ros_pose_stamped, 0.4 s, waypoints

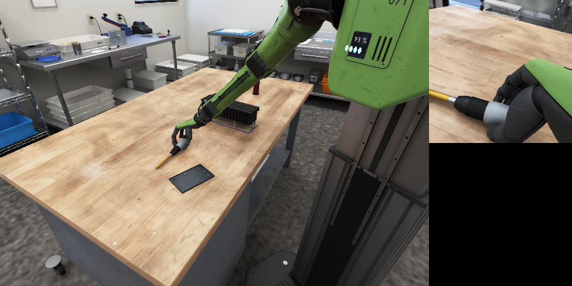R 250 -626 20, 37 17 -91, 56 -83 7, 29, tips 15 24 124, 23 68 125, 6 68 124, -10 41 62. Base. Camera 536 238 606, -40 -74 -54, -88 47 0
pose: {position: {x: 0.2502, y: -0.6262, z: 0.0197}, orientation: {x: -0.933, y: -0.293, z: -0.206, w: 0.028}}
gripper: {position: 0.0295}
thumb: {thumb_x: 0.0147, thumb_y: 0.0235, thumb_z: 0.1242}
index: {index_x: 0.0233, index_y: 0.0684, index_z: 0.1253}
middle: {middle_x: 0.0062, middle_y: 0.0676, middle_z: 0.1244}
ring: {ring_x: -0.0097, ring_y: 0.0405, ring_z: 0.0621}
base: {forward: 0.0000, left: 0.0000, turn_left: 0.000}

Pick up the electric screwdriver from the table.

pose: {position: {x: 0.2505, y: -0.6253, z: 0.0188}, orientation: {x: -0.933, y: -0.293, z: -0.207, w: 0.029}}
gripper: {position: 0.0148}
thumb: {thumb_x: 0.0168, thumb_y: 0.0348, thumb_z: 0.1221}
index: {index_x: 0.0227, index_y: 0.0632, index_z: 0.1245}
middle: {middle_x: 0.0062, middle_y: 0.0643, middle_z: 0.1235}
ring: {ring_x: -0.0097, ring_y: 0.0406, ring_z: 0.0580}
